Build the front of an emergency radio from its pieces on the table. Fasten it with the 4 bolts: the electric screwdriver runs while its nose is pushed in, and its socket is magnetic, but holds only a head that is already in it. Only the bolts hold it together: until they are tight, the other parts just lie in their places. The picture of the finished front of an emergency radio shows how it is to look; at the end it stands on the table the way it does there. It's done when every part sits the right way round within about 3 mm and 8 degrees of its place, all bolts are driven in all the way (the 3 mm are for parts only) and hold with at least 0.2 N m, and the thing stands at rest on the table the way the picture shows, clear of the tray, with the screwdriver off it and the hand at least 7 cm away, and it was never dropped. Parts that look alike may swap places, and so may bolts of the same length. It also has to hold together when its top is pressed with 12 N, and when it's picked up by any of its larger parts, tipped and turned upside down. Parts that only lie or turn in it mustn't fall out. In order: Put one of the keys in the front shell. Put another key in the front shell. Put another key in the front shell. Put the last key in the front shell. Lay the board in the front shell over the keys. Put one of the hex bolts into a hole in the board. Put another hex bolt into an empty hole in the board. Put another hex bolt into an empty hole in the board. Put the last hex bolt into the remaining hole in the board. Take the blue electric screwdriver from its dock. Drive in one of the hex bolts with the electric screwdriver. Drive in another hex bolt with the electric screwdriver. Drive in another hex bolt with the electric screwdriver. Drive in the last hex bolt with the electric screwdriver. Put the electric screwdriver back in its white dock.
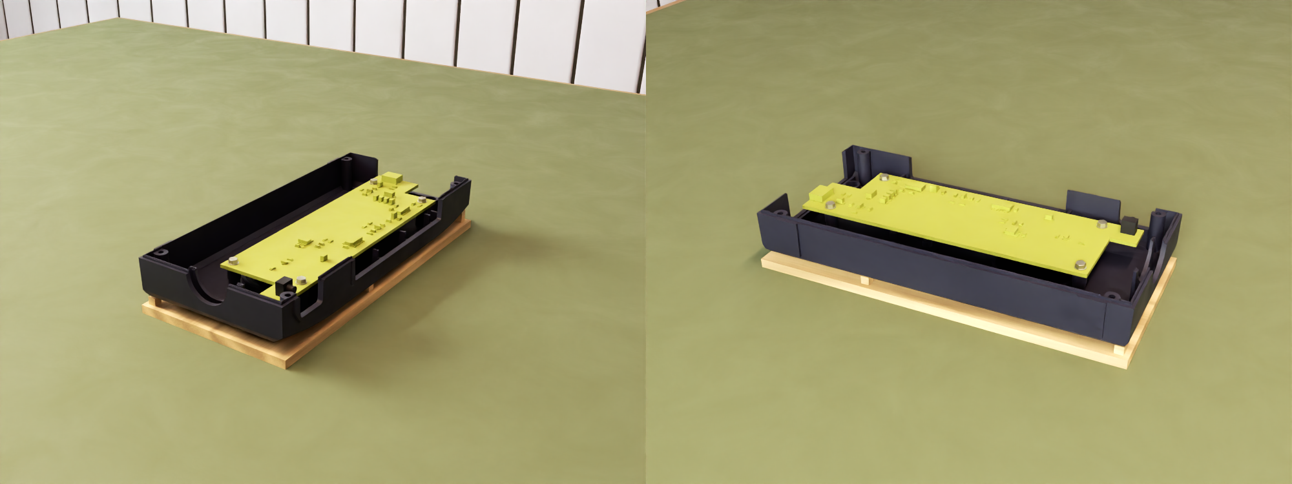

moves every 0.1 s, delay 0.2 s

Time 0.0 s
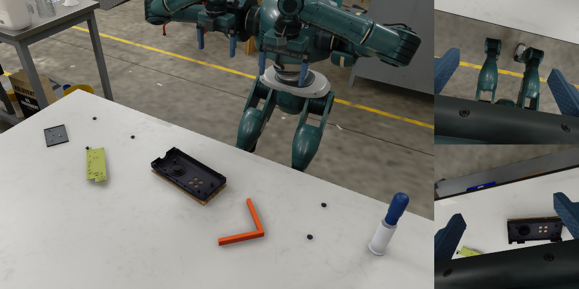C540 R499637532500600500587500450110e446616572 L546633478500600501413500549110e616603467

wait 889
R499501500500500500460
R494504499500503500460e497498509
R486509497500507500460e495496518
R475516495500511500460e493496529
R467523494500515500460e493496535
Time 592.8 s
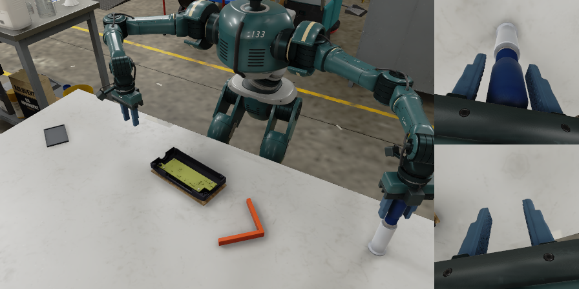C540 R424694509501600499422501563040e404635582 L610682395500600499600500500050e623634468

L500494500
L500485500
L500472500
L500462500
L500458500
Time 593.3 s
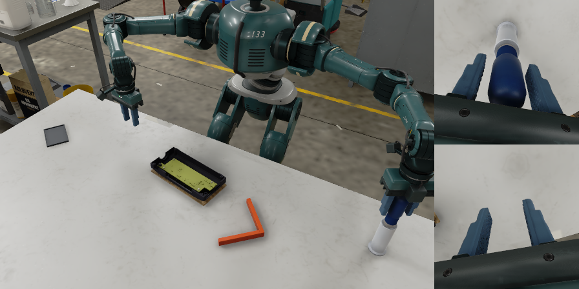C540 R424694509501600499422501563040e404635582 L611676395500600499600500500050e622632468

L500460500
L500468500
L500478500
L500489500500500499500
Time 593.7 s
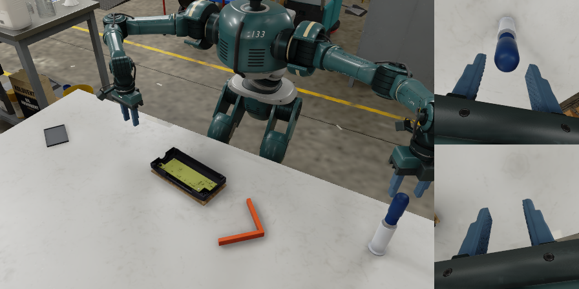C540 R424694509501600499422501563040e404635582 L610660395499600499600501500050e618626466

hold
hold
hold
hold
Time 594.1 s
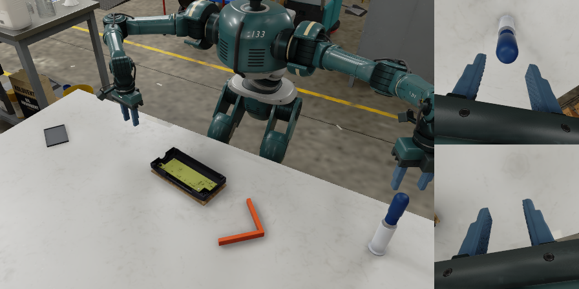C540 R424694509501600499422501563040e404635582 L610657395500600499600500500050e617624466

hold
hold
hold
hold
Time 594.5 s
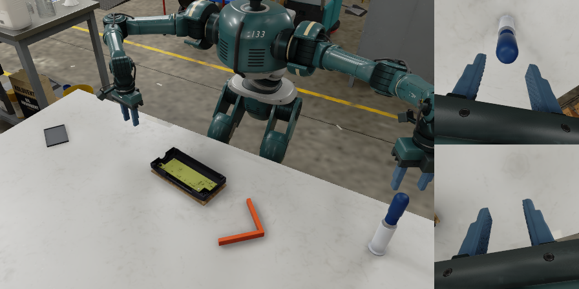C540 R424694509501600499422501563040e404635582 L610657395500600499600500500050e617624466

hold
hold
hold
hold
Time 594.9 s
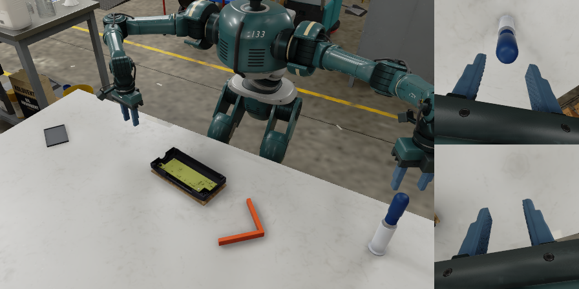C540 R424694509501600499422501563040e404635582 L610657395500600499600500500050e617625466

done
